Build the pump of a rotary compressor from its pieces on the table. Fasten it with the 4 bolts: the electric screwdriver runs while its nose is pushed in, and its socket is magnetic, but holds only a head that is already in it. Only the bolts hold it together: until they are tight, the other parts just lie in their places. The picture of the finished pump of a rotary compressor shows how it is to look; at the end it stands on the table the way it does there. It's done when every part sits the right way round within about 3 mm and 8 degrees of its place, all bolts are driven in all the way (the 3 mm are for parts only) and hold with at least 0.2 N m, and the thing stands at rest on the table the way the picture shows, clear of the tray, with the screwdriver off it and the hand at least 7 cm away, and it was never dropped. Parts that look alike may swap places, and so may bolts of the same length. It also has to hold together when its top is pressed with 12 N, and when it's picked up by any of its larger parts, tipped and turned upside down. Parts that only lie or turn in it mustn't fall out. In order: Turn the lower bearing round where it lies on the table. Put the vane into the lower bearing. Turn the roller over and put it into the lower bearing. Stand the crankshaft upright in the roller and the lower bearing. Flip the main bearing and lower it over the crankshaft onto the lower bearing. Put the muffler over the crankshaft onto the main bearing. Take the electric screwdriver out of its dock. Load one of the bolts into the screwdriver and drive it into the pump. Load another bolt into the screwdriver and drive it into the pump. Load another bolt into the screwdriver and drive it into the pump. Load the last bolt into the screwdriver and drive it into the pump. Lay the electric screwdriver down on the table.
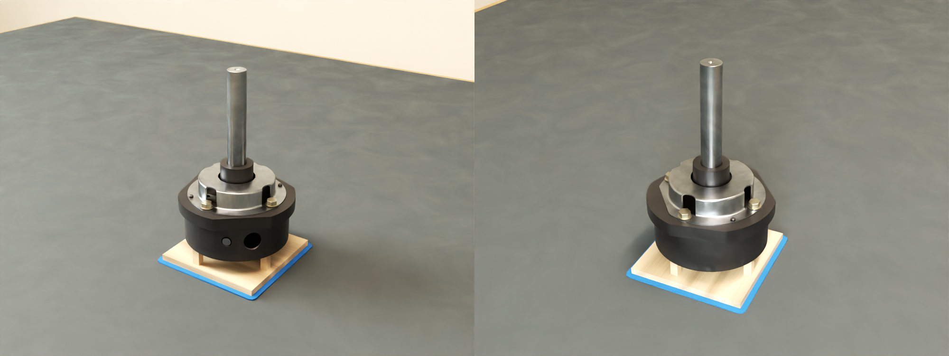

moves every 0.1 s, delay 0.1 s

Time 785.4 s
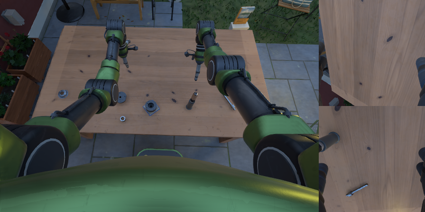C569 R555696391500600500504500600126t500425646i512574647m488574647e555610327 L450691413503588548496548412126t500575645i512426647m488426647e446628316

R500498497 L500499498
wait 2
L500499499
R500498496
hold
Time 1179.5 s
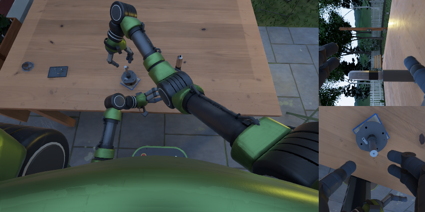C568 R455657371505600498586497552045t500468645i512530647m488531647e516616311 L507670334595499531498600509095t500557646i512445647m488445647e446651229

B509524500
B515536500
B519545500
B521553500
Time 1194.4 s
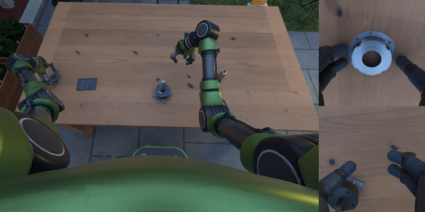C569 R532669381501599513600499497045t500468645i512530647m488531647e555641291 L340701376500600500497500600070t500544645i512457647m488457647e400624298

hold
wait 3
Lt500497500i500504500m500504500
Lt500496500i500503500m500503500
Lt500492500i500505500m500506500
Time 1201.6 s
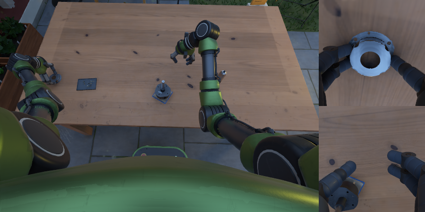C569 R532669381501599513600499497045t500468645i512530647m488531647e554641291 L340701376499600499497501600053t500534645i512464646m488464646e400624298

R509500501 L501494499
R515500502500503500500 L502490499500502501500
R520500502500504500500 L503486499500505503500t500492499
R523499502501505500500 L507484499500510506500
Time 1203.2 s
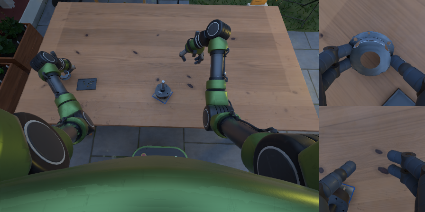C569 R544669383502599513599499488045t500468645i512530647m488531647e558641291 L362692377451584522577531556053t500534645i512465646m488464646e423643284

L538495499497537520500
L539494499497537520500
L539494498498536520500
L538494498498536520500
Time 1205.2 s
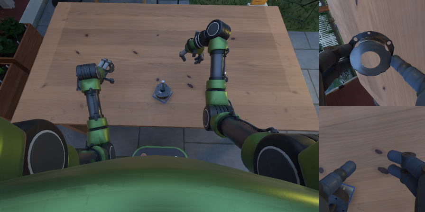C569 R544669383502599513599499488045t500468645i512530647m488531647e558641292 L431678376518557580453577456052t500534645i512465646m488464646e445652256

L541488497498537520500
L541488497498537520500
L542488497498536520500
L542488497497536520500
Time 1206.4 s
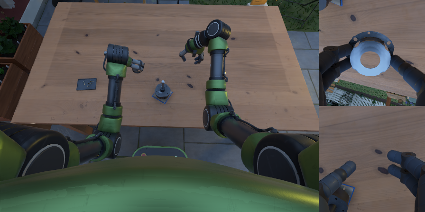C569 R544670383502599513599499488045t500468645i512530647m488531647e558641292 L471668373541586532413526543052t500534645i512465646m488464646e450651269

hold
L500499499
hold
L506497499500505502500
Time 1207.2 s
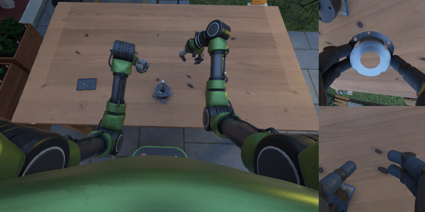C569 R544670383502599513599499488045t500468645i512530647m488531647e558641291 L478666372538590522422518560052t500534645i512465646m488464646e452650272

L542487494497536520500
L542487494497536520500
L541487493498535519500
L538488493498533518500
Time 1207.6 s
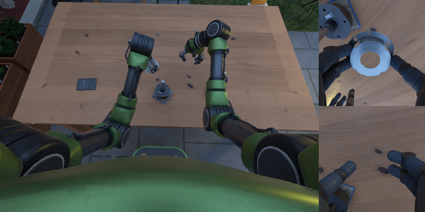C569 R544670383502599513599499488045t500468645i512530647m488531647e558641291 L492662370521597506451505587052t500534645i512465646m488464646e458647279

L532489493498528515500
L525491495499523512500
L518493496499516508500
L511495497500510505500
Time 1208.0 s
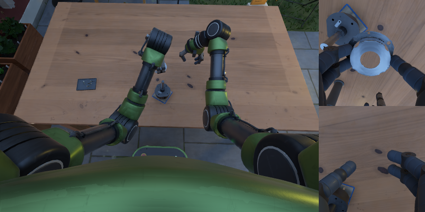C569 R543670383502599513599499488045t500468645i512530647m488531647e558641291 L502659368505600500481501598052t500534645i512465646m488464646e465644284

L505497498500505503500
hold
hold
hold
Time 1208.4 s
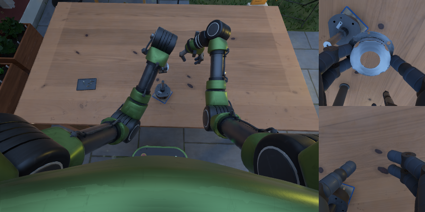C569 R543670383502599513599499488045t500468645i512530647m488531647e558641291 L504658368501600500487500599052t500534645i512465646m488464646e467643284

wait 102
L500499498
L500499494
L501499488
L502499477500500501500
L504499468
L504500462499500501500
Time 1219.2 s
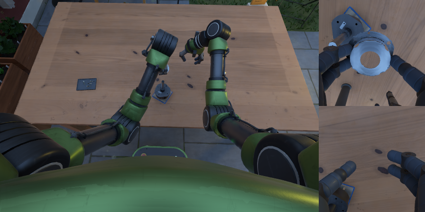C569 R543670383502599513599499488045t500468645i512530647m488531647e558641291 L504658365501600500487500599052t500534645i512465646m488464646e467644282

L504502461499500501500
R499499499500501500500 L503506468
L502510477
L501517487
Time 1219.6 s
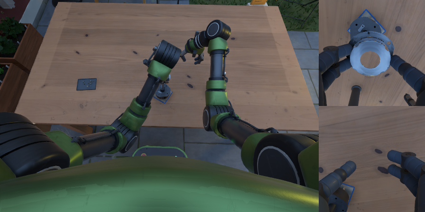C569 R543670383502599513599499487045t500468645i512530647m488531647e558641291 L506659352499600499487501599052t500534645i512465646m488464646e464648274

L500524494
L500530498
L499533499
L499534499
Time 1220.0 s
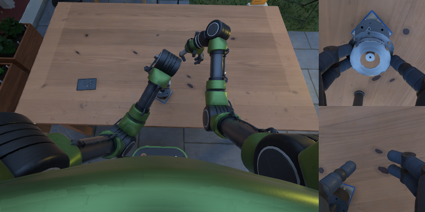C569 R543670383502599513599499487045t500468645i512530647m488531647e558641291 L506668350499600499487501599052t500534645i512465646m488464646e462649270

L499533499500500500500
L499529498
L499523498
L499515499
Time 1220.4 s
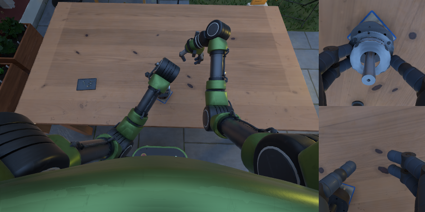C569 R543670383502599513599499487045t500468645i512530647m488531647e558641291 L506678350499600498487501599052t500534645i512465646m488464646e459650267

L499510499i500508498
hold
hold
hold
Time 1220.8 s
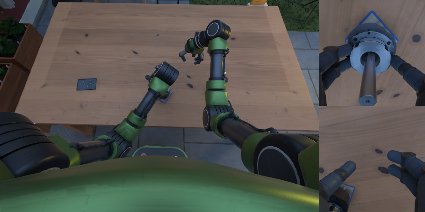C569 R543670383502599513599499487045t500468645i512530647m488531647e558641291 L506682350499600499487501599052t500534645i512465646m488465646e459650266

hold
hold
hold
hold
hold
hold
hold
hold
hold
hold
hold
hold
hold
hold
hold
Li500507499
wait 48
L500501499501500499500
L500502498502500498500
L500504498
L500504498
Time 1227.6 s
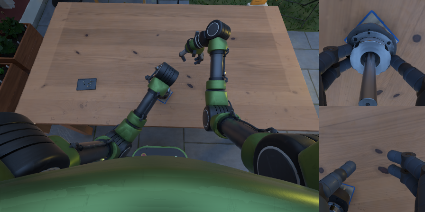C569 R543670383502599513599499487045t500468645i512530647m488531647e558641291 L506682349500600499487501599052t500534645i512465646m488465646e458651265

L500505499
L499506499
L499506499
L499506499
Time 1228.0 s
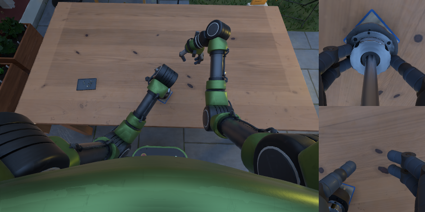C569 R543670383502599513599499487045t500468645i512530647m488531647e558641291 L506684349501600500487500599052t500534645i512465646m488465646e458651264

L500506499t500492499i500506500m500506499
L500504500t500495499
L500503499t500497500i500503501m500503500
L500502499t500498500i500502500
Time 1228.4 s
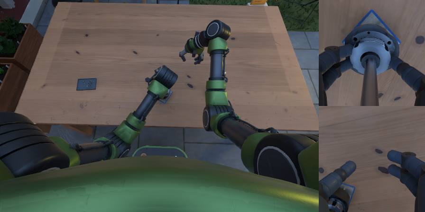C569 R543670383502599513599499487045t500468645i512530647m488531647e558641291 L506686349501600500487500599048t500531645i512467646m488466646e457651264

L500502499500499499500t500499500m500502500
L500502499500498499500m500501500
L500502499500499500500t500499500i500501500
L500502500500501500500t500499500
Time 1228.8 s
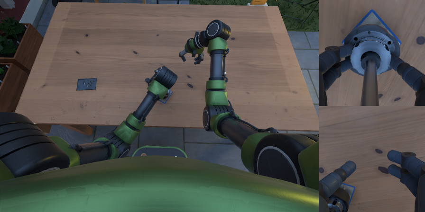C569 R543669383502599513599499487045t500468645i512530647m488531647e558641292 L506687349502600500486500599049t500532645i512467646m488466646e457651264

L500502500t500499500
L500499499500500500500t500499500
L500500499500500500500
Lm500503500
hold
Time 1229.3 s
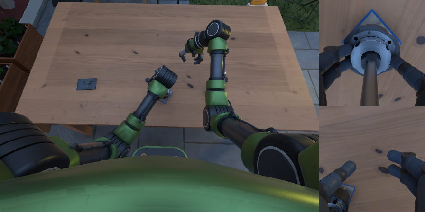C569 R543670383502599513599499487045t500468645i512530647m488531647e558641292 L506687350501600500487500599052t500534646i512465647m488465646e457651264

hold
Lt500497500
Lt500498500
L499500499501501500500
L500500499t500500499i500501500m500501500
Lt500503500i500499500m500499500
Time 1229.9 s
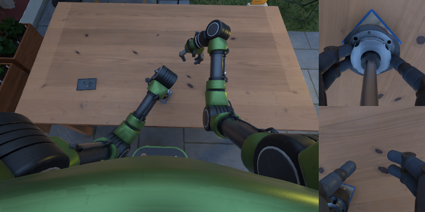C569 R543670383502599513599499487045t500468645i512530647m488531647e558641292 L506687349501600500488500599053t500535646i512465647m488465647e457651264

Lt500503500i500499500
L500500500t500504500i500497500m500497500
L500499500t500503500
hold
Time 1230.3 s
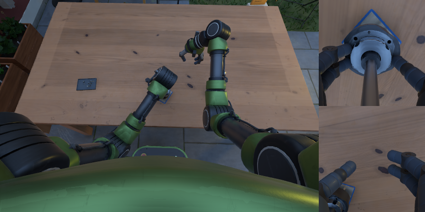C569 R543670383502599513599499487045t500468645i512530647m488531647e558641292 L506687350501600500488500599059t500539645i512462647m488463647e457651264

hold
L500498499t500503500i500497500m500497500
L500496499
L500493499t500503500i500497500m500497500
L500488499
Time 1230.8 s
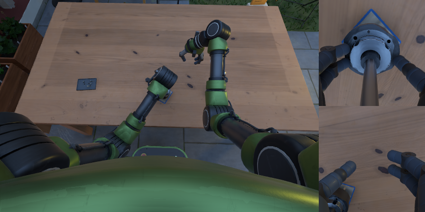C569 R543669383502599513599499487045t500468645i512530647m488531647e558641291 L506686350501600501488500599065t500542645i512460647m488460647e457651264

L500485499
L499486499
L499489499
hold
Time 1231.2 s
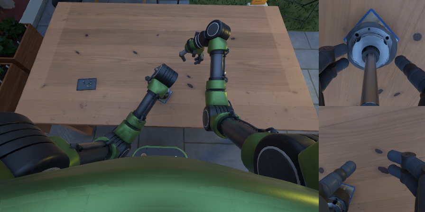C569 R543670383502599513599499487045t500468645i512530647m488531647e558641291 L506682349501600501488499599067t500543645i512459647m488459647e458651265

hold
hold
L500499499
hold
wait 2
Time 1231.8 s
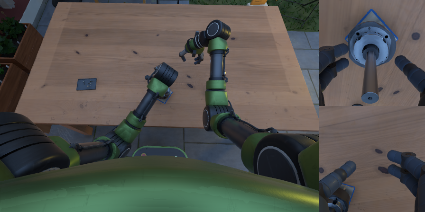C569 R543670383502599513599499487045t500468645i512530647m488531647e558641291 L506681349501600501488500599067t500543645i512459647m488459647e458651265

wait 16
L500496499
L500490499
L500479500
L500467500
L500457500
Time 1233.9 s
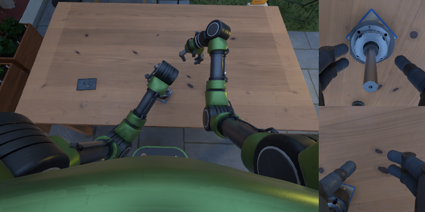C569 R543670383502599513599499487045t500468645i512530647m488531647e558641291 L507675350501600501488499599067t500543645i512459647m488459647e459650267

L499453499
L499458499
L499468499
L500480499
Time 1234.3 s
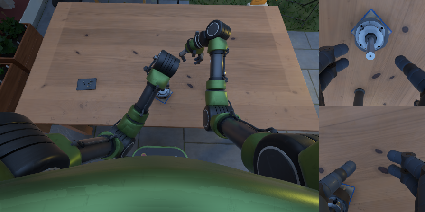C569 R543670383502599513599499487045t500468645i512530647m488531647e558641291 L506662350501600501488499599067t500543645i512459647m488459647e462649270

hold
hold
L500498499
hold
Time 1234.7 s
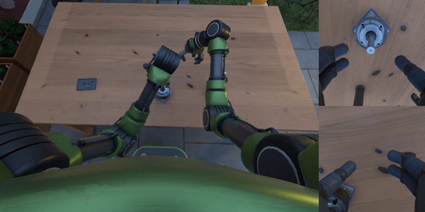C569 R543670383502599513599499487045t500468645i512530647m488531647e558641291 L506659349501600501488500599067t500543645i512459647m488459647e463648272

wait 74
Lt500503501i500497501m500497501
Lt500512502i500488502m500488502
Lt500523502i500481502m500479502
Lt500523500i500474499m500477500
Lt500520498i500482499m500479498
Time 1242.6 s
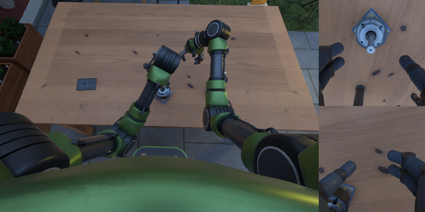C569 R543670383502599513599499487045t500468645i512530647m488531647e558641291 L507659349501600501488500599098t500559648i512444649m488443649e464648272

Lt500512498i500486498m500486498
hold
hold
hold
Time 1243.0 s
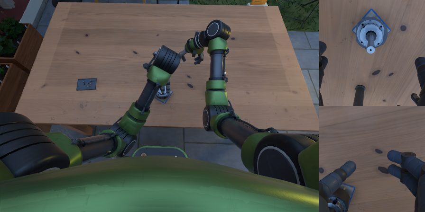C569 R543670383502599513599499487045t500468645i512530647m488531647e558641291 L507659349501600501488500599126t500575646i512426647m488426647e464648272

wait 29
R500499501
R500498504
R500497507499500500500
R500497510
R500496512498500500500
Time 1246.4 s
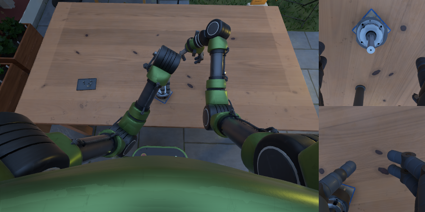C569 R543669385502599512599499487045t500468645i512530647m488531647e558640294 L507659350501600501488500599126t500575646i512426647m488426647e464648272

R500495513
R500495511498500500500
R500495510
R500497506
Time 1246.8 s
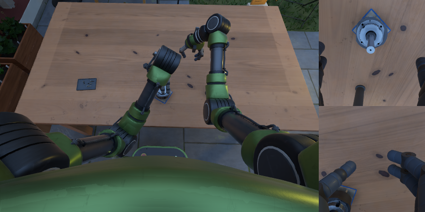C569 R544668389502599510599499487045t500468645i512530647m488531647e558636299 L507659349501600501488500599126t500575646i512426647m488426647e464648272

hold
hold
hold
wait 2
B499499500
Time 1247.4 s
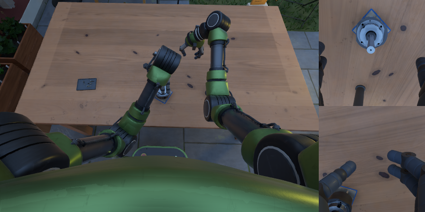C569 R544668390502600510599499487045t500468645i512530647m488531647e558636300 L507659349501600501488500599126t500575646i512426647m488426647e464648272

B491494500
B477487500
L501498496500500500500 B465479500
B460476500
